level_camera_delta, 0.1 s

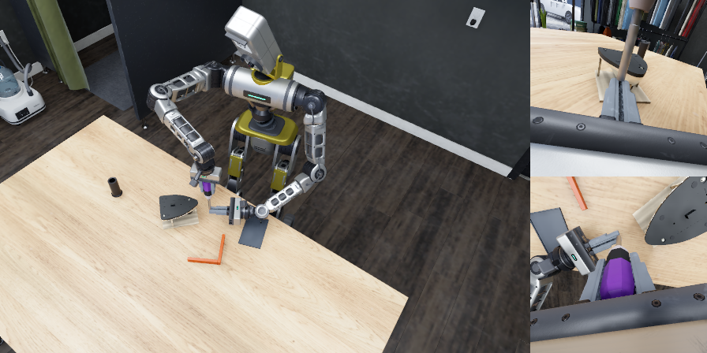R -161 1251 975, 1 100 -1, -98 1 18, 32. L -151 1390 975, -100 0 1, 1 0 100, 3. Base. Camera 2222, 4 76 64, 100 -5 0

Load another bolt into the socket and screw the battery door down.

R500502501500500500469 L500499501500500500514 B500500500
